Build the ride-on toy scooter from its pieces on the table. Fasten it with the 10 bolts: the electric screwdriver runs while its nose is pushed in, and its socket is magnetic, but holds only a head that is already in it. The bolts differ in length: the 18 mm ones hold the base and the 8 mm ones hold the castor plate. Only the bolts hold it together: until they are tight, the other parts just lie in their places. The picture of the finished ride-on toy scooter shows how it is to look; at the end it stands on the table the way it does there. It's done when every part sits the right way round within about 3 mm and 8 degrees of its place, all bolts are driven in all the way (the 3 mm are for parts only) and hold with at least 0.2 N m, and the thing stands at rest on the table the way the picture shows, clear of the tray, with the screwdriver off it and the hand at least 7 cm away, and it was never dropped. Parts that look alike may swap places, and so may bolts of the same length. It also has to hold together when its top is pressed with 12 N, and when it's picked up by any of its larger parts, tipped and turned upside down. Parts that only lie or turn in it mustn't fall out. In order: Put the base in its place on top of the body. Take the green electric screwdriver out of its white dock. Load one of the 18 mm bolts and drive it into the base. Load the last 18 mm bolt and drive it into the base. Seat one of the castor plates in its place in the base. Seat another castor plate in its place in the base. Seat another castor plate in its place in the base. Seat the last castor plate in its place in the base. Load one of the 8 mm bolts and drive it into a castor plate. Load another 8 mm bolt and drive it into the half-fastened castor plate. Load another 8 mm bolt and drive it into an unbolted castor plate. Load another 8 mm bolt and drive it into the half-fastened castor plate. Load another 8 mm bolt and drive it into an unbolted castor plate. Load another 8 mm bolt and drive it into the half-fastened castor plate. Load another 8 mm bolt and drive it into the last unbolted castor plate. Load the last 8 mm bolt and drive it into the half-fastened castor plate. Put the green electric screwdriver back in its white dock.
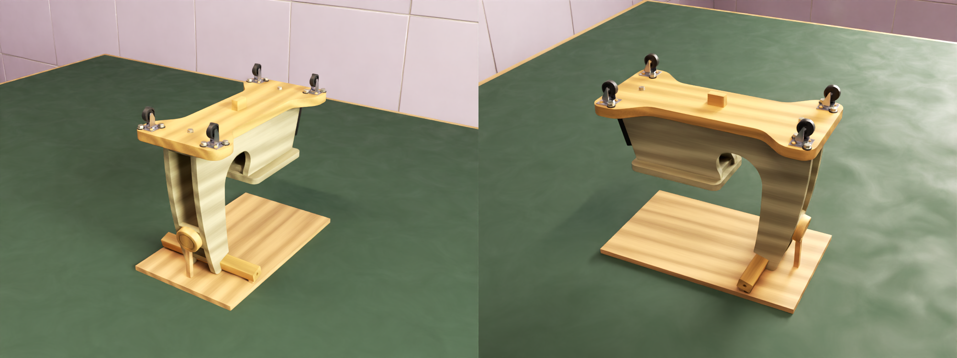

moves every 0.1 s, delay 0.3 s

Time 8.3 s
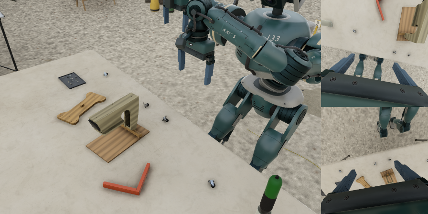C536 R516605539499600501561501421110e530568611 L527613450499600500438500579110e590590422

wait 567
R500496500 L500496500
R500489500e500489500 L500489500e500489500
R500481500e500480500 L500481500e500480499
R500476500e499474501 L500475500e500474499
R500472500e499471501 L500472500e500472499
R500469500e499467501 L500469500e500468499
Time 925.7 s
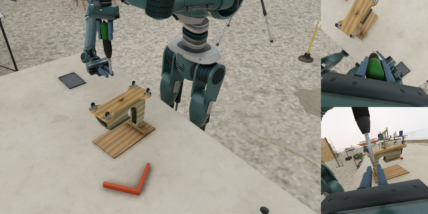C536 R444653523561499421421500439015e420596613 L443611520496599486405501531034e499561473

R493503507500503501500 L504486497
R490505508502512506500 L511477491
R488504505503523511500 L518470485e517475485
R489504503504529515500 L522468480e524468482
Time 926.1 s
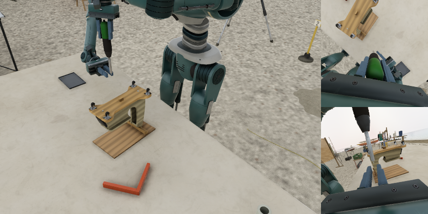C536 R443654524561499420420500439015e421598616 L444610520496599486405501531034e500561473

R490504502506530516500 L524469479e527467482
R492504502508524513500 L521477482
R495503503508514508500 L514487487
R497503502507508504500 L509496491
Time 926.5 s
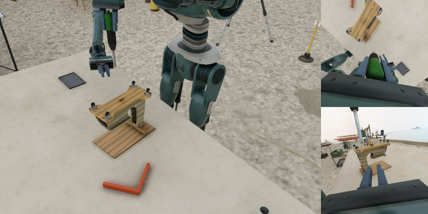C536 R438656526530511405406488469015e424598630 L451598513496599486405501531034e506552468

R496502501507506503500 L507497493
R498502501507506503500 L508497494
R499502501507506502500 L509496493
R499502501507505502500 L509497493
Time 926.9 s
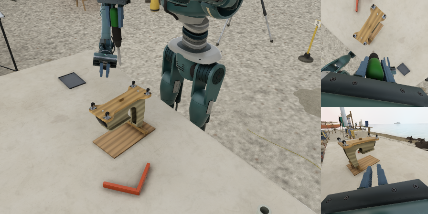C536 R436657526508525403403480487015e431602641 L457593507496599486405501531034e513547462

R499501501506504503500 L508497493
R498501502506505503500e545539512 L508497493
R495504505513506501500 L514497487
R493507509523507499500 L522499479e527500484
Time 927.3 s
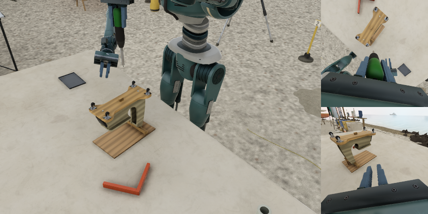C536 R436658527499536407403477492015e442612648 L461593504496599486405501531034e518547459

R492507510528507498500 L527501474
R496506509523497491500 L529506472
R499504508516487482500e471486485 L529510472
R501501508506480478500e483494486 L527514474
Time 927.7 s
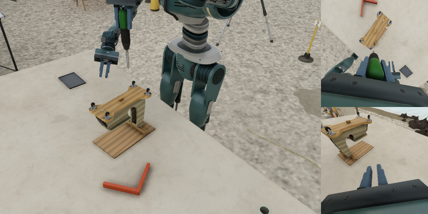C536 R434660529493557418402479494015e454623648 L467592497496599486405500531034e524547455

R504496505493477477500e499506486 L524518476
R505493503481478478500 L520520481
R502491502472481481500 L513517490
R500491502467485484500 L506512497
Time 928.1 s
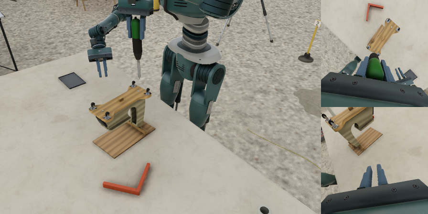C536 R434661533525567430404507472015e447622642 L479598485496599486405501531034e539551447

R500491502465489488500
R500492502469494491500 L500500500
R500494501479497494500
R500497501489498497500
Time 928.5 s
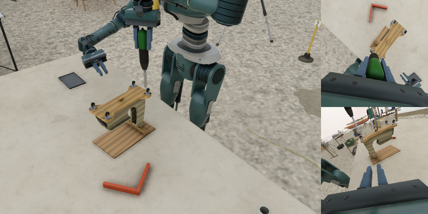C536 R435658534557525422418512444015e451628634 L483604481496599486405501531034e547555444

R500499501495499499500
hold
hold
hold
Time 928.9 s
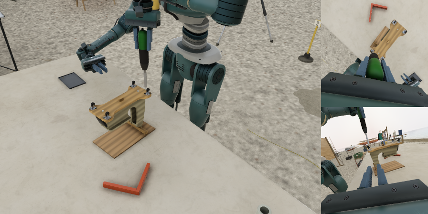C536 R435656535562499421421501438015e454633626 L483604481496599486405501531034e547556444

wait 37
L499501501
L498503501
L498505501
L499504501
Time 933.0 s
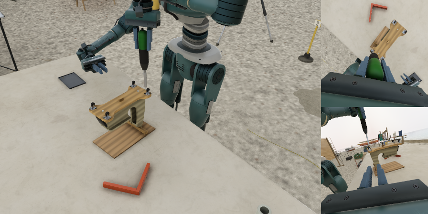C536 R435656535561499421421500439015e455633626 L483604481496599486405501531034e547556444

L500504501
L500504500
L500504500
L500504500
